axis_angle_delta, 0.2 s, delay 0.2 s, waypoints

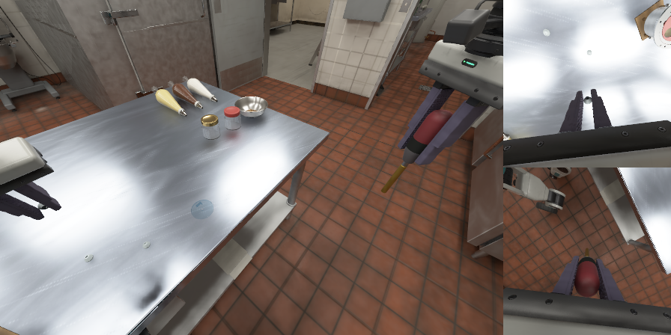R 431 -311 263, 0 0 -100, 99 15 0, 36. L 363 410 170, 26 28 -93, -74 67 0, 17. Base. Head 0 45. Camera 152 0 496, 71 0 -71, 0 -100 0

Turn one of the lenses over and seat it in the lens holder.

right position: -0.4 -0.4 0.2; rotation: 0.21 -0.97 -0.12 0.2; gripper: 2.6
left position: 0.5 -0.4 0.0; rotation: 0.29 0.29 -0.91 0.5; gripper: 1.4
base: 0.0 0.0 13.3
head: 0.1 0.0
